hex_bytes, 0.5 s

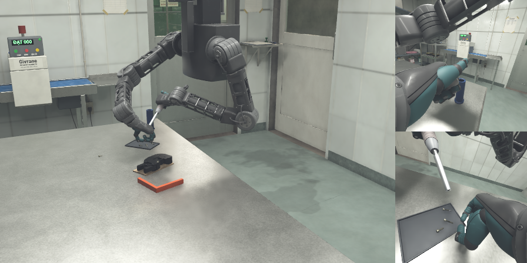R -266 665 1937, -10 96 27, 97 3 23, 2, tips 18 35 106, 18 59 108, 6 44 74, -10 41 66. L -174 545 2185, 6 70 71, 90 27 -35, 0, tips 67 -94 79, 21 -37 74, 5 -33 67, -11 -32 63. Base. Camera 700, 0 30 95, 100 1 0

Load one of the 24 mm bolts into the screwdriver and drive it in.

84F88983D7F57DD6FCFB280080080080080080080080080080080080087A7E086B80D7C1850FFF800800800800800800800800800800800800800800800
